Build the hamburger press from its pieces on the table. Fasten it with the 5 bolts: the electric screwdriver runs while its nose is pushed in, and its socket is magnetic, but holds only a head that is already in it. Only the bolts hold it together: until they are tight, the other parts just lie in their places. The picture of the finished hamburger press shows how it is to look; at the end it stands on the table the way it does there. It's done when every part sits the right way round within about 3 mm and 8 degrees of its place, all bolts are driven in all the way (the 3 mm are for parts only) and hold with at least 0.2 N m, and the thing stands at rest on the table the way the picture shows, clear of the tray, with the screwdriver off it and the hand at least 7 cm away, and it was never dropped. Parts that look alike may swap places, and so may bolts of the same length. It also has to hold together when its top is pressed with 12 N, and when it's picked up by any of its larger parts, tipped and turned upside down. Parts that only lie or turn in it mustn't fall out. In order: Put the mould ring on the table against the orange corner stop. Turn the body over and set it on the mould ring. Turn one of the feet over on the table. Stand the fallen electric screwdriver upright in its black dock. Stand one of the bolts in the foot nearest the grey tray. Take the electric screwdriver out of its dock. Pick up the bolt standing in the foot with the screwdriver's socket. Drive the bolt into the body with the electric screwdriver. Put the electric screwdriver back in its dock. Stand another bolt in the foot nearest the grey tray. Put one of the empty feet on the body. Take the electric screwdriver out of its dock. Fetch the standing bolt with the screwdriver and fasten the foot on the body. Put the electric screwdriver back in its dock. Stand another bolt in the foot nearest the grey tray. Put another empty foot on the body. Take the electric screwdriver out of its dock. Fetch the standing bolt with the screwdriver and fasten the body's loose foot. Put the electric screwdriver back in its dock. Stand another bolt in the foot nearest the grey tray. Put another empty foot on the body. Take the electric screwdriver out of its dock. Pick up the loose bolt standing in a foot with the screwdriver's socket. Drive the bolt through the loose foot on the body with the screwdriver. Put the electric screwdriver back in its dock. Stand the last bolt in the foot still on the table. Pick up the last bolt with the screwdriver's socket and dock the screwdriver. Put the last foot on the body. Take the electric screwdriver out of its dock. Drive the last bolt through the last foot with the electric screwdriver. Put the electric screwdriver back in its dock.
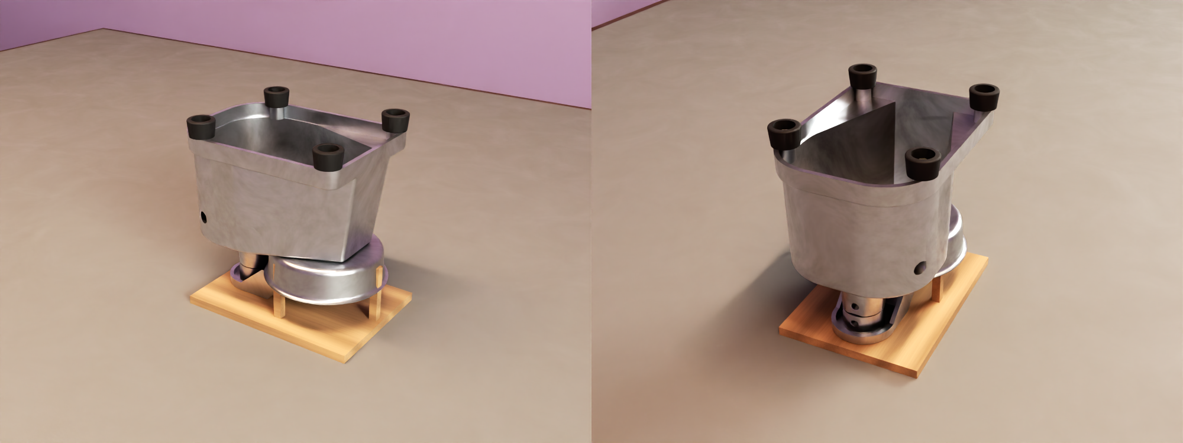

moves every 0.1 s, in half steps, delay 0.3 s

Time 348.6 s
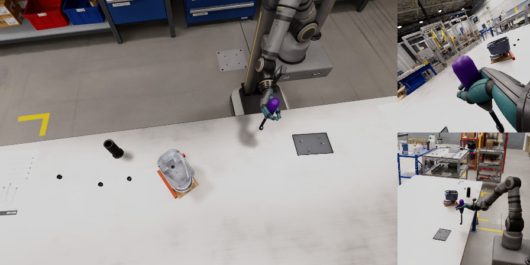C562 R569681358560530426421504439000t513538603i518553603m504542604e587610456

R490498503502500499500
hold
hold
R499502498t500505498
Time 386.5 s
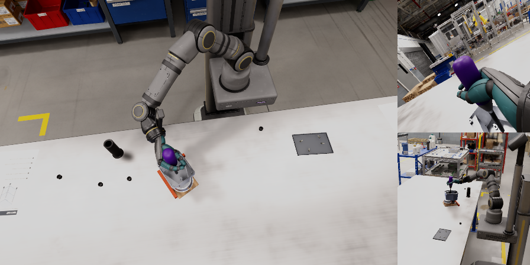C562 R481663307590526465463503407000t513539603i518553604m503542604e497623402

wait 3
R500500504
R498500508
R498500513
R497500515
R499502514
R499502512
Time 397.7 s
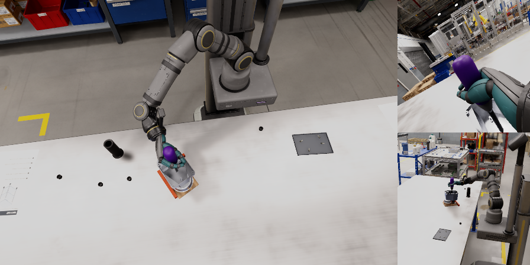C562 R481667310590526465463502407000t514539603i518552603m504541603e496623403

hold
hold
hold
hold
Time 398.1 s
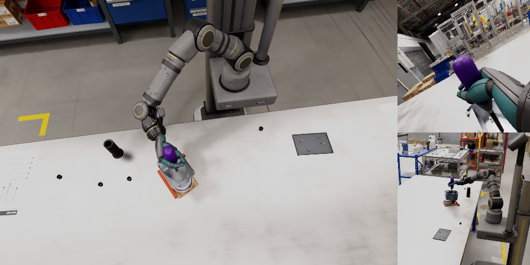C562 R481666310590526465463503407000t513539603i518552603m504541603e497623403

hold
hold
hold
hold
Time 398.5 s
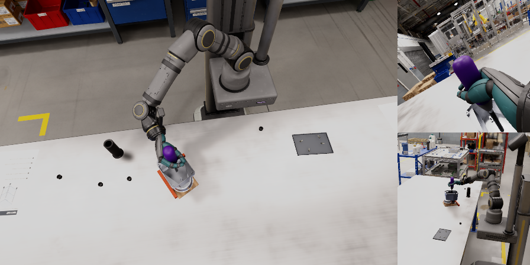C562 R481666310590526465463503407000t513539603i518552603m504541603e497623403

hold
R502498499
R502494499501500502500
R502492499
R500490500
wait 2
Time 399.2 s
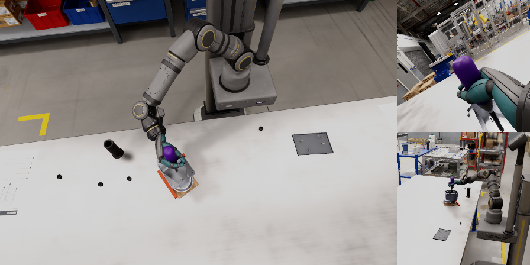C562 R481666310590526465463503407000t513539603i518552603m504541603e497622403

hold
hold
hold
hold
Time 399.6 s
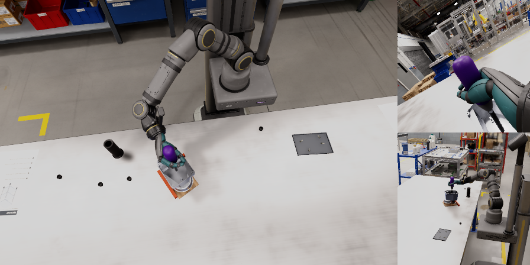C562 R481665310590527465463503407000t513539603i518552603m504541603e497622404

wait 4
R503498501
R503498501500500500500
hold
hold
R500500500t499504498
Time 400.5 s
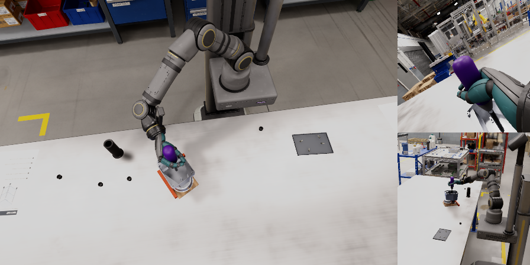C562 R481665310590526465463503407000t513539603i518552603m504541603e497622404

R500502500
hold
R502502499t499504499
R502502499
R502504499
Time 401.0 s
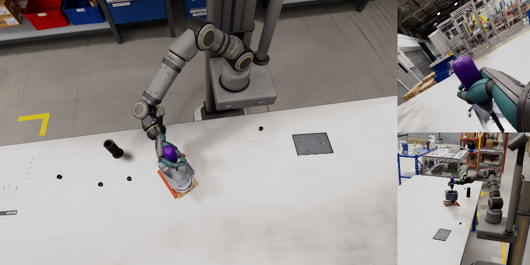C562 R481665310590526465463503407000t513539602i518552603m504541603e497622404

hold
R500504500
hold
R498504501
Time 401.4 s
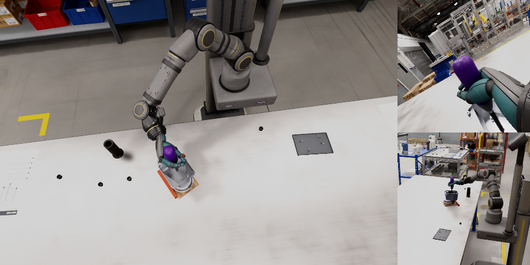C562 R481666310590526465463503407000t513539603i518552603m504541603e497622404

R500498500
hold
hold
hold
hold
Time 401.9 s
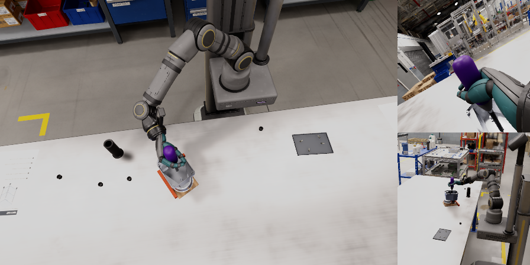C562 R481666310590527465463503407000t513539603i518552603m504541603e497622403

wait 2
R500502500
R499506498497500499500
R499508498
R499510498
hold
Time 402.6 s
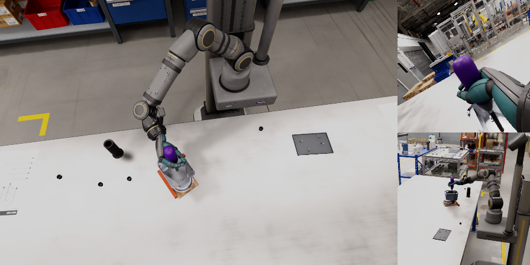C562 R481666310590526465463503407000t513539603i518552603m504541603e497622404

hold
hold
hold
R502500499
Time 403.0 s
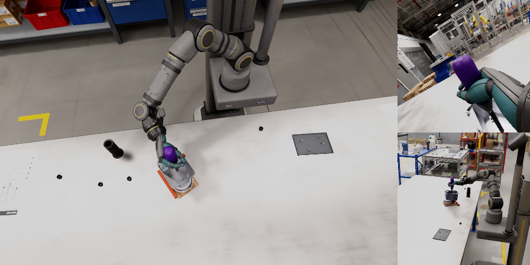C562 R481667310590526465463502407000t514539603i518552603m504541603e496623403

R502494499
hold
R500496500
hold
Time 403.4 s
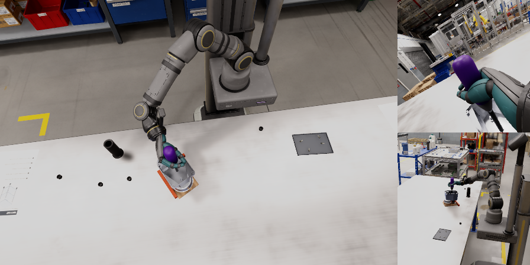C562 R481667310590526465463502407000t514539603i518552603m504541603e497623403

hold
Rm500498499
hold
hold
hold
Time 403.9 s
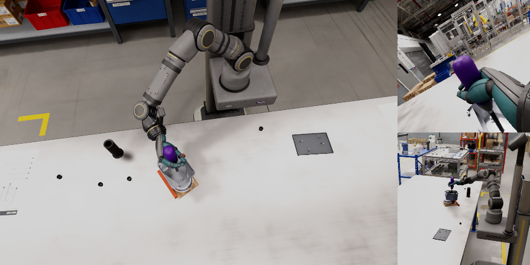C562 R481666310590526465463502407000t513539603i518552603m504541603e497622404

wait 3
R502498499
R502494499503500501500
hold
R499494498
hold
R500496500
hold
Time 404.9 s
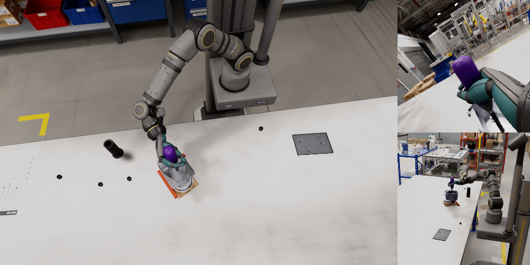C562 R481666310590526465463503407000t513539603i518552603m504541603e497622404

hold
hold
hold
hold
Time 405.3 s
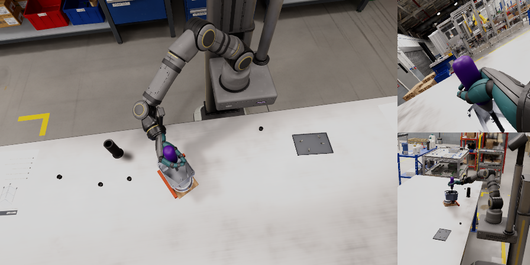C562 R481665310590526465463503407000t513539603i518552603m504541603e497622404

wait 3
R497498499
R495498498
R495498498498500501500
hold
R500500500
R500500500
R500502500
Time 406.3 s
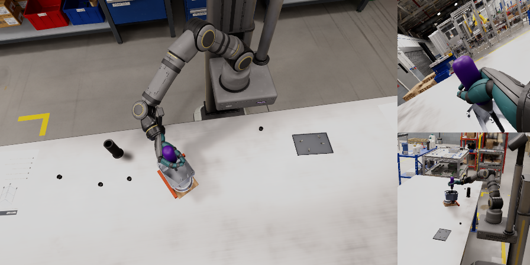C562 R480665310590526465463503407000t513539603i518552603m504541603e497622403

hold
R500502500
R502502499
R502502499
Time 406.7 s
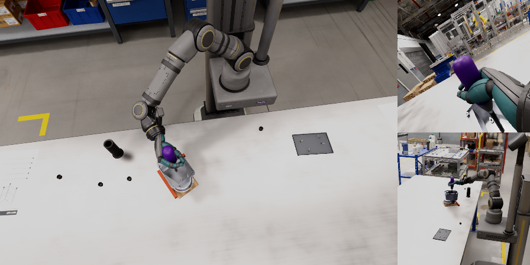C562 R480666310590525465463503407000t513539603i518552603m504541603e497623403

R502502499
R500498500
hold
hold
hold
